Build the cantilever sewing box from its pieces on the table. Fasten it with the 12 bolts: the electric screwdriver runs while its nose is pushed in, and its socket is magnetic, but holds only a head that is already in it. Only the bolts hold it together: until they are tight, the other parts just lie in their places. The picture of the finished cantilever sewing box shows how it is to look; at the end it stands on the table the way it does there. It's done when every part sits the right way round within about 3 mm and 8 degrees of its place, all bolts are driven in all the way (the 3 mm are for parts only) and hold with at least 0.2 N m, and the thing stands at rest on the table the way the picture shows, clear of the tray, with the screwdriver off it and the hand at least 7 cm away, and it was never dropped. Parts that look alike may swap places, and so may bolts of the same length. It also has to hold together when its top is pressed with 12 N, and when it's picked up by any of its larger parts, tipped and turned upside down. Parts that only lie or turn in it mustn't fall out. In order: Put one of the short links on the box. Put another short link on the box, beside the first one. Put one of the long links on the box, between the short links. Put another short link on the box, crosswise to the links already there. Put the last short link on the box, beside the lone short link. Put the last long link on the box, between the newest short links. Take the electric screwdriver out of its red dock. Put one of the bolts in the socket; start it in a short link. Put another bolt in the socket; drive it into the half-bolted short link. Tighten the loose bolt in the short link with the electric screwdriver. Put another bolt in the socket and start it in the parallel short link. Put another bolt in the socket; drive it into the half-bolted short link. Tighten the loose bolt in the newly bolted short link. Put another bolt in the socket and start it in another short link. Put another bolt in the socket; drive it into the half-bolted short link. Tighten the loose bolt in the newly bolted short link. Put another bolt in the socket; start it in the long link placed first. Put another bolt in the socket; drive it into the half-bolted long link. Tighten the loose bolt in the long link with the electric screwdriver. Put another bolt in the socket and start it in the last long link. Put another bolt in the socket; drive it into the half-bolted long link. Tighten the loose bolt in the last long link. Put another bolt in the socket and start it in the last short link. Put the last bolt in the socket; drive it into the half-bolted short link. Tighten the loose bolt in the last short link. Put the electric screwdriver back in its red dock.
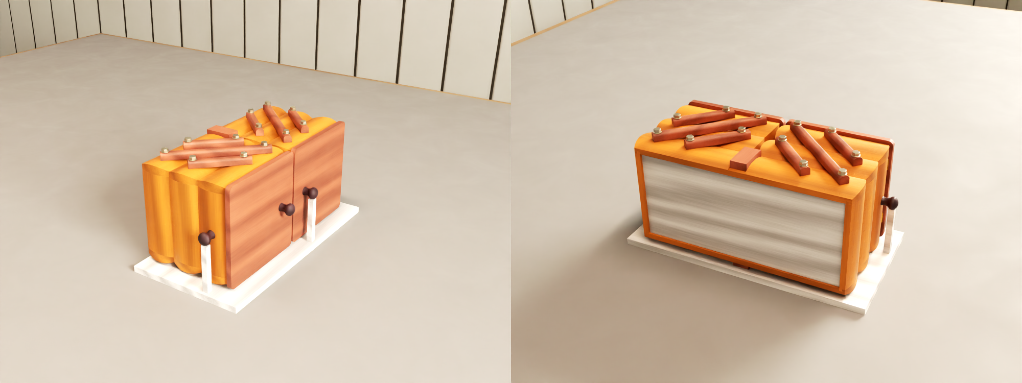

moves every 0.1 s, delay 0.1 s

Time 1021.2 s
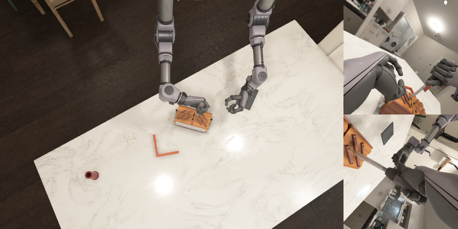C573 R544771325549525417585508552000t564597578i520533576m505529563r490528560l473540571e494752429 L573790345404516476477507597002t515466608i522442610m505456574r489459566l473462559e613752455

hold
hold
hold
hold
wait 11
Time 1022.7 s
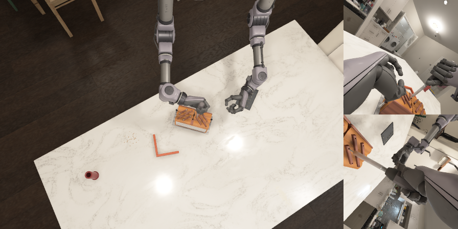C573 R544771325549525417585508552000t564597578i520533576m505529563r490528560l473540571e494752429 L573790345404516476477507597002t515466608i522442610m505456574r489459566l473462559e613752455

hold
hold
hold
hold
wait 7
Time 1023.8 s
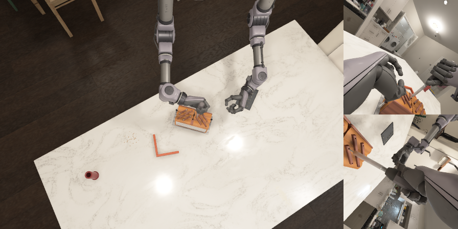C573 R544771325549525417585508552000t564597578i520533576m505529563r490528560l473540571e494752429 L573790345404516476477507597002t515466608i522442610m505456574r489459566l473462559e613752455

hold
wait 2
R500502500
R501506501
R501506501
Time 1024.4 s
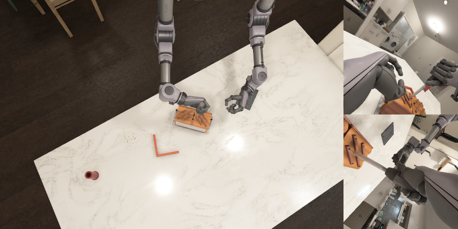C573 R544772325549525417585508552000t564597578i520533576m505529563r490528560l473540571e494752429 L573789345404516476477507597002t515466608i522442610m505456574r489459566l473462559e613752455

R500502499
R499501499i500500495
hold
hold
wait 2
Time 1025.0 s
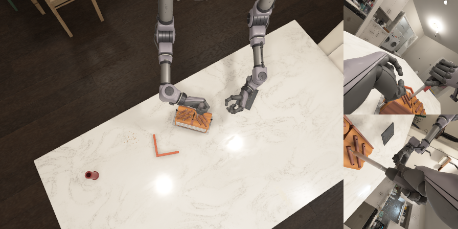C573 R544773325549526417585508552000t563597578i520533576m505529563r490528560l473540571e494752429 L573789345404516476477507597002t515466608i522442610m505456574r489459566l473462559e613752455

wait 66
R499500500
R499499500
R499498500
R499497500
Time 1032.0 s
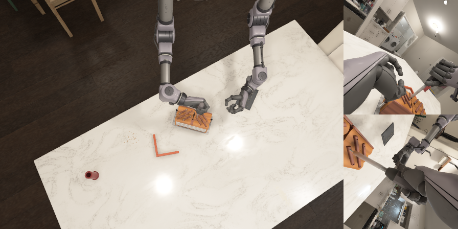C573 R544773325549526417585508552000t564597578i520533576m505529563r490528560l473540571e494752429 L573790345404516476477507597002t515466608i522442610m505456574r489459566l473462559e613752455

R500496500
hold
hold
hold
hold
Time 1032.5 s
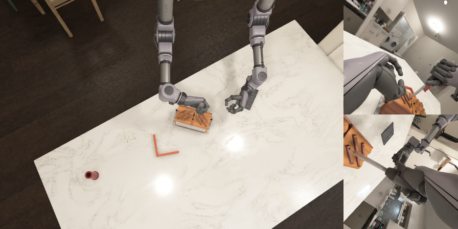C573 R543772325549525417585508552000t564597578i520533576m505529563r490528560l473540571e494752429 L573789345404516476477507597002t515466608i522442610m505456574r489459566l473462559e613752455

hold
hold
hold
hold
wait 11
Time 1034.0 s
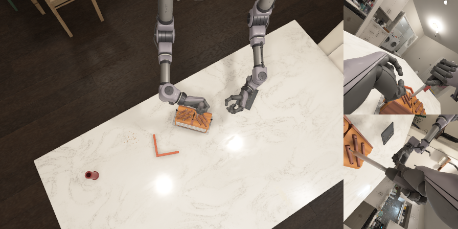C573 R543772325549525417585508552000t564597578i520533576m505529563r490528560l473540571e494752429 L573789345404516476477507597002t515466608i522442610m505456574r489459566l473462559e613752455

hold
hold
hold
hold
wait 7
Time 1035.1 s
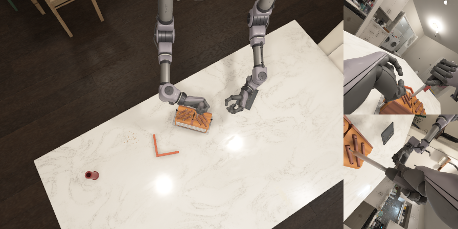C573 R543772325549525417585508552000t564597578i520533576m505529563r490528560l473540571e494752429 L573789345404516476477507597002t515466608i522442610m505456574r489459566l473462559e613752455

hold
hold
hold
hold
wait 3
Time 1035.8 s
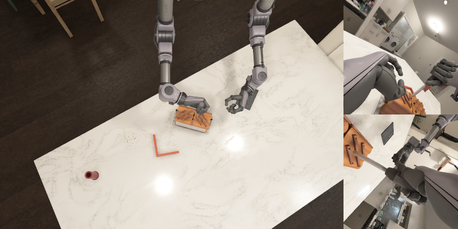C573 R543772325549525417585508552000t564597578i520533576m505529563r490528560l473540571e494752429 L573789345404516476477507597002t515466608i522442610m505456574r489459566l473462559e613752455

hold
hold
hold
hold
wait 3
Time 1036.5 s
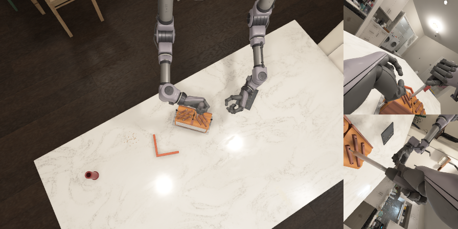C573 R543772325549525417585508552000t564597578i520533576m505529563r490528560l473540571e494752429 L573789345404516476477507597002t515466608i522442610m505456574r489459566l473462559e613752455

hold
hold
hold
hold
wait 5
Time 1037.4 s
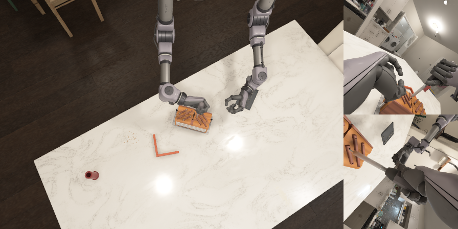C573 R543772325549525417585508552000t564597578i520533576m505529563r490528560l473540571e494752429 L573790345404516476477507597002t515466608i522442610m505456574r489459566l473462559e613752455

hold
hold
hold
hold
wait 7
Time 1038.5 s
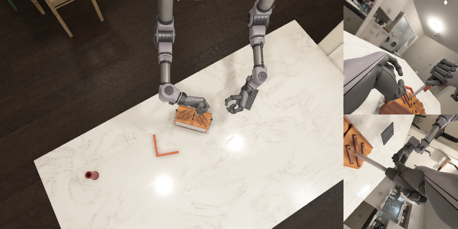C573 R543772325549525417585508552000t564597578i520533576m505529563r490528560l473540571e494752429 L573790345404516476477507597002t515466608i522442610m505456574r489459566l473462559e613752455

hold
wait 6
R500500501
hold
hold
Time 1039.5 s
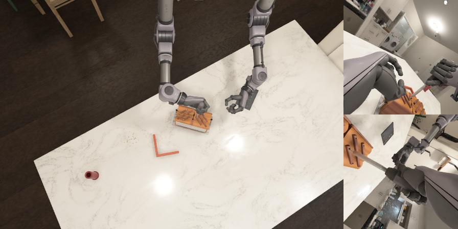C573 R543772325549525417585508552000t564597578i520533576m505529563r490528560l473540571e494752429 L573789345404516476477507597002t515466608i522442610m505456574r489459566l473462559e613752455

hold
hold
hold
hold
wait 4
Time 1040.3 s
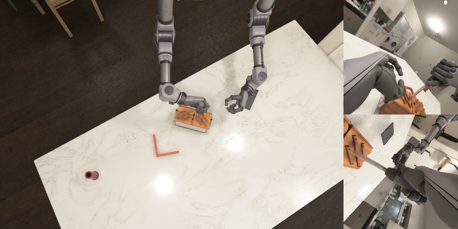C573 R544772325549525417585508552000t564597578i520533576m505529563r490528560l473540571e494752429 L573790345404516476477507597002t515466608i522442610m505456574r489459566l473462559e613752455

hold
hold
hold
hold
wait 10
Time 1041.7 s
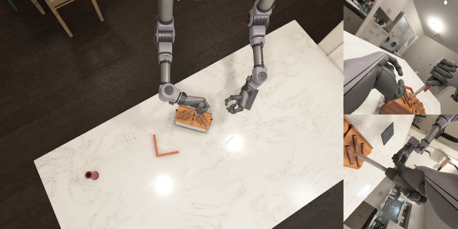C573 R544772325549525417585508552000t564597578i520533576m505529563r490528560l473540571e494752429 L573790345404516476477507597002t515466608i522442610m505456574r489459566l473462559e613752455

hold
hold
hold
hold
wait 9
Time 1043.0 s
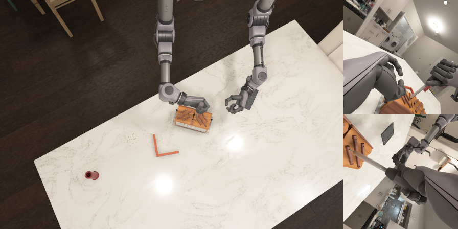C573 R544772325549525417585508552000t564597578i520533576m505529563r490528560l473540571e494752429 L573790345404516476477507597002t515466608i522442610m505456574r489459566l473462559e613752455

hold
hold
hold
hold
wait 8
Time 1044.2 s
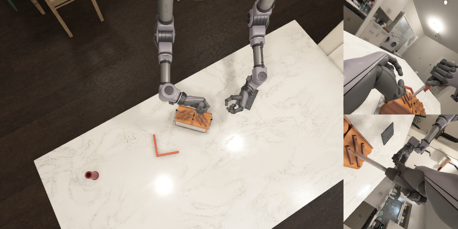C573 R544772325549525417585508552000t564597578i520533576m505529563r490528560l473540571e494752429 L573790345404516476477507597002t515466608i522442610m505456574r489459566l473462559e613752455

hold
hold
hold
hold
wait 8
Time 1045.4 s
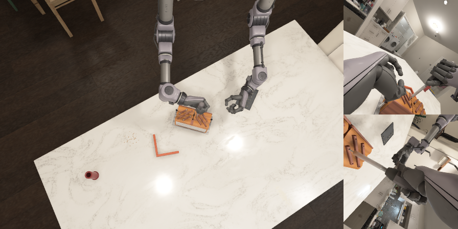C573 R544772325549525417585508552000t564597578i520533576m505529563r490528560l473540571e494752429 L573790345404516476477507597002t515466608i522442610m505456574r489459566l473462559e613752455

hold
hold
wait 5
R501500500
R502503500
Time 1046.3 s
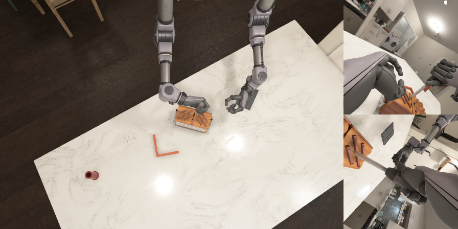C573 R544772325549525417585508552000t564597578i520533576m505529563r490528560l473540571e494752429 L573790345404516476477507597002t515466608i522442610m505456574r489459566l473462559e613752455

R502505500
R500504500
R498501500
R497499500
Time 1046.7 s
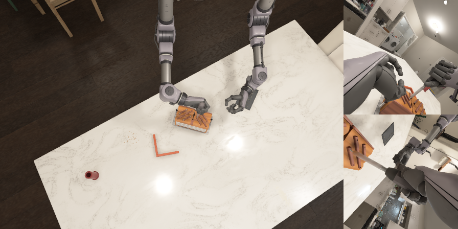C573 R544773325549525417585508552000t564597578i520533576m505529563r490528560l473540571e495752429 L573790345404516476477507597002t515466608i522442610m505456574r489459566l473462559e613752455

hold
hold
hold
hold
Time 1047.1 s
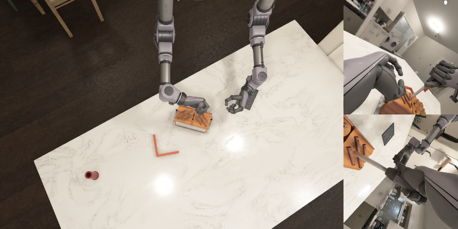C573 R543773325549525417585508552000t564597578i520533576m505529563r490528560l473540571e494752429 L573790345404516476477507597002t515466608i522442610m505456574r489459566l473462559e613752455

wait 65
R501502499
R502505499
R502506499
R500503500
hold
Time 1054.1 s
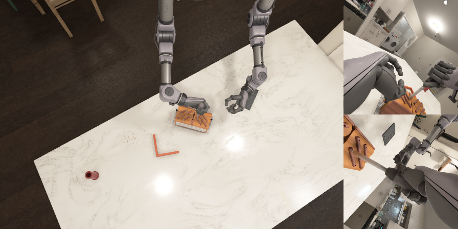C573 R544775325549525417585508552000t564597578i520533576m505529563r490528560l473540571e495752429 L573789345404516476477507597002t515466608i522442610m505456574r489459566l473462559e613752455

R499501501
hold
R499501500
hold
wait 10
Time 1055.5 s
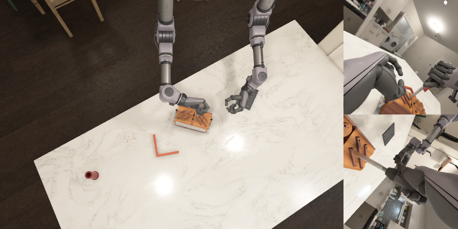C573 R544775325549526417585508552000t563597578i520533576m505529563r490528560l473540571e495752429 L573789345404516476477507597002t515466608i522442610m505456574r489459566l473462559e613752455

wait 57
R500500501
R501499500
R501497499
R501495499
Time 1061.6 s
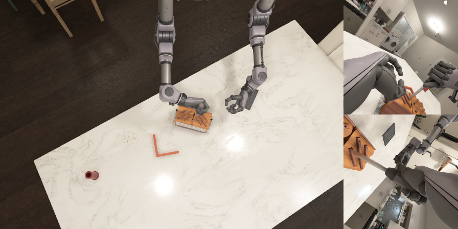C573 R544775325549526417585508552000t564597578i520533576m505529563r490528560l473540571e495752429 L573790345404516476477507597002t515466608i522442610m505456574r489459566l473462559e613752455

R500495499
hold
hold
hold
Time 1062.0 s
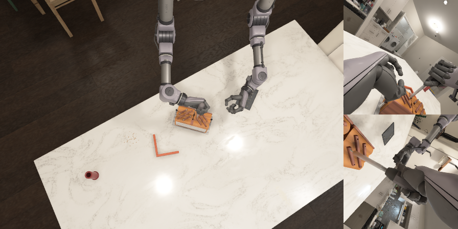C573 R544773325549525417585508552000t564597578i520533576m505529563r490528560l473540571e495752429 L573789345404516476477507597002t515466608i522442610m505456574r489459566l473462559e613752455

hold
hold
hold
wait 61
R500502501
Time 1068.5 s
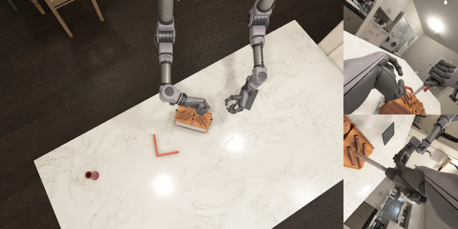C573 R544773325549525417585508552000t564597578i520533576m505529563r490528560l473540571e495752429 L573790345404516476477507597002t515466608i522442610m505456574r489459566l473462559e613752455

R499506502
R499506502
hold
hold
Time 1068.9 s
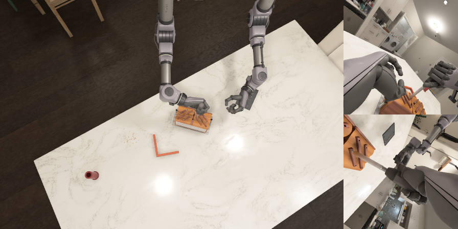C573 R544775325549525417585508552000t563597578i520533576m505529563r490528560l473540571e495752429 L573789345404516476477507597002t515466608i522442610m505456574r489459566l473462559e613752455

hold
R499501501
hold
hold
R500501500
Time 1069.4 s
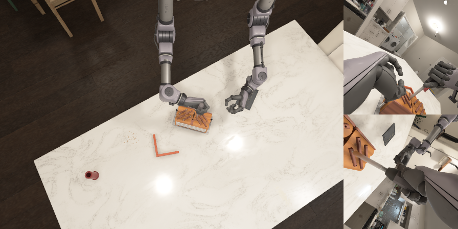C573 R544775325549525417585508552000t564597578i520533576m505529563r490528560l473540571e495752429 L573790345404516476477507597002t515466608i522442610m505456574r489459566l473462559e613752455

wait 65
R500502501
R500503500
R500503500
R500503500
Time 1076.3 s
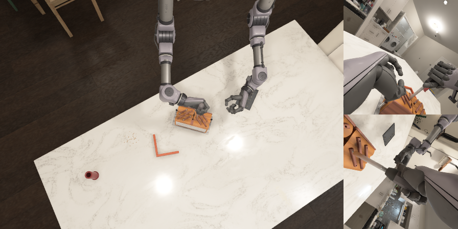C573 R544775325549526417585508552000t563597578i520533576m505529563r490528560l473540571e495752429 L573789345404516476477507597002t515466608i522442610m505456574r489459566l473462559e613752455

R501503501
hold
hold
hold
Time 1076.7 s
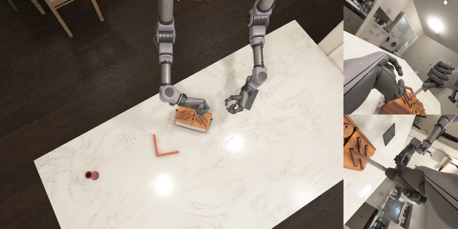C573 R544775325549526417585508553000t563597578i520533576m505529563r490528560l473540571e495752429 L573789345404516476477507597002t515466608i522442610m505456574r489459566l473462559e613752455

hold
hold
R500503501
hold
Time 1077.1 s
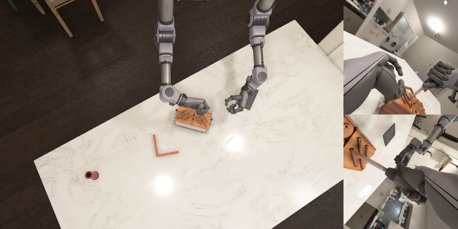C573 R544775325549526417585508553000t563597578i520533576m505529563r490528560l473540571e495752429 L573789345404516476477507597002t515466608i522442610m505456574r489459566l473462559e613752455

hold
hold
hold
hold
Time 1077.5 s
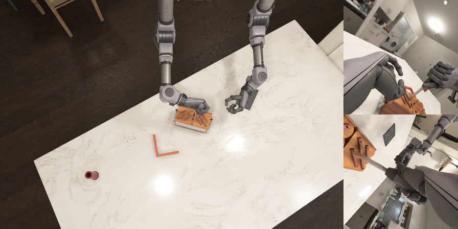C573 R544776325549526417585508553000t563597578i520533576m505529563r490528560l473540571e495752429 L573789345404516476477507597002t515466608i522442610m505456574r489459566l473462559e613752455

hold
hold
hold
hold
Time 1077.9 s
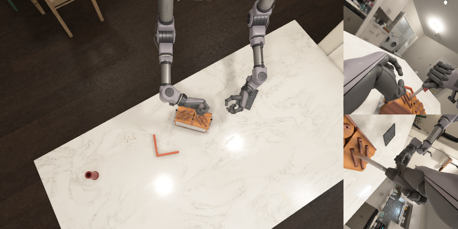C573 R544776325549526417585508553000t563597578i520533576m505529563r490528560l473540571e495752429 L573789345404516476477507597002t515466608i522442610m505456574r489459566l473462559e613752455

hold
hold
R500502501
hold
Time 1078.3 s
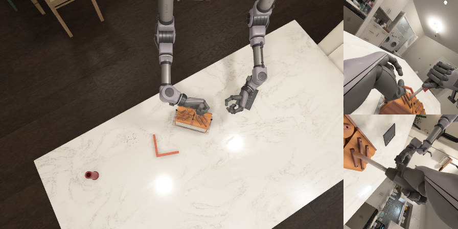C573 R544776325549526417585508553000t563597578i520533576m505529563r490528560l473540571e495752429 L573789345404516476477507597002t515466608i522442610m505456574r489459566l473462559e613752455

hold
hold
hold
hold
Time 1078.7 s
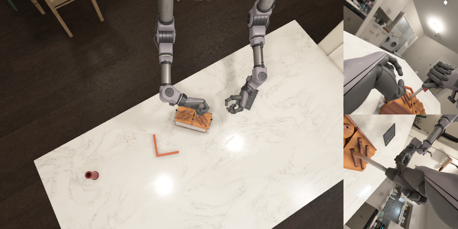C573 R544776325549526417585508553000t563597578i520533576m505529563r490528560l473540571e495752429 L573789345404516476477507597002t515466608i522442610m505456574r489459566l473462559e613752455

hold
hold
hold
hold
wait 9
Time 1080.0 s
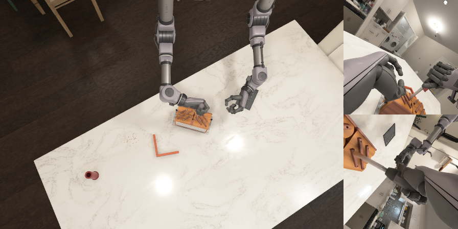C573 R544776325549526417585508553000t563597578i520533576m505529563r490528560l473540571e495752429 L573789345404516476477507597002t515466608i522442610m505456574r489459566l473462559e613752455

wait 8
R500502501500499500500
R501502502500497500500
R501497502500496499500
R501486502
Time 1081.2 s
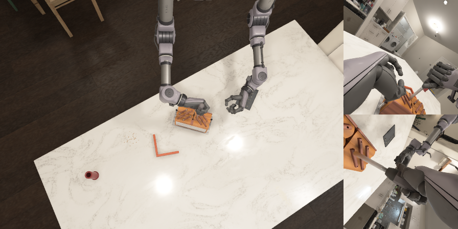C573 R544776325551526418583508555000t564597578i520533576m505529563r490528560l473540571e495752428 L573789345404516476477507597002t515466608i522442610m505456574r489459566l473462559e613752455

R500480502500499500500
R500483501
hold
hold
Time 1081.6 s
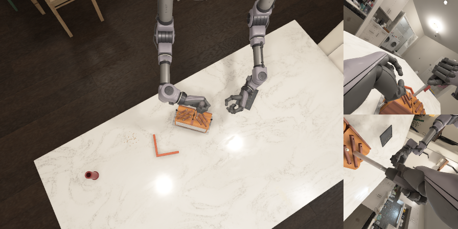C573 R544770326552526419583508556000t564597578i520533576m505529563r490528560l473540571e494752428 L572789345404516476477507597002t515466608i522442610m505456574r489459566l473462559e613752455

hold
hold
R500500499500500500500
hold
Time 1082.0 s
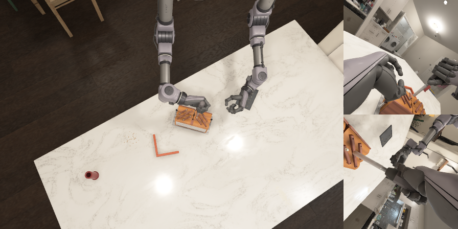C573 R544770326553526419583508556000t564597578i520533576m505529563r490528560l473540571e494752428 L573789345404516476477507597002t515466608i522442610m505456574r489459566l473462559e613752455

hold
R500499500
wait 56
R500498502500499499500 L502502501500500497500
R500495506498498497500 L506505503500501493500
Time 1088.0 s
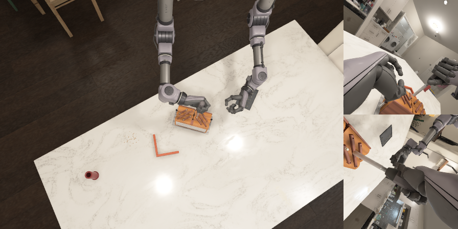C573 R544770326553525419583508556000t564597578i520533576m505529563r490528560l473540571e494752428 L573790345404516476477507597002t515466608i522442610m505456574r489459566l473462559e613752455

R499489512496497494500 L512511506501503487500
R498483518494495492500 L516516510502504481500
R498478524491493489500 L521521513502505476500
R498475527490493487500 L523525516503505473500
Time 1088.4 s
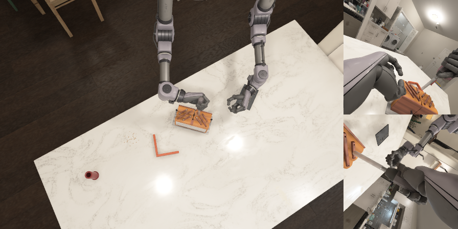C573 R544765330558516420580505559000t564597578i520533576m505529563r490528560l473540571e493752431 L577794348408533479482510598002t515466608i522442610m505456574r489459566l473462559e615752457

R499474527489492486500 L525526516503505472500
R501472526489492486500 L525526515502505471500
R502472526489492486500 L524526514502505470500
R502472527488492486500 L524527514503506470500
